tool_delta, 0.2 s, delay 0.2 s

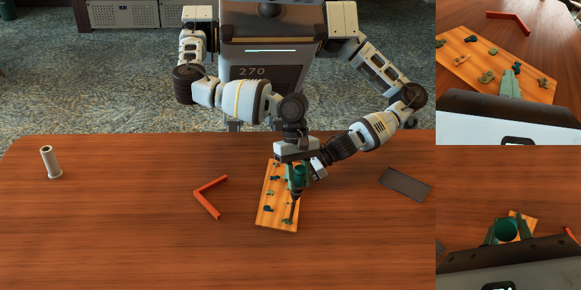R 216 713 721, 12 91 -40, -96 0 -28, 33. L 229 871 908, -85 50 -17, -19 1 98, 0. Base. Camera 893, 0 63 78, 100 0 0

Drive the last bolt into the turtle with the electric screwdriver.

R499500505500499500467 L487501504499496499500 B500500500
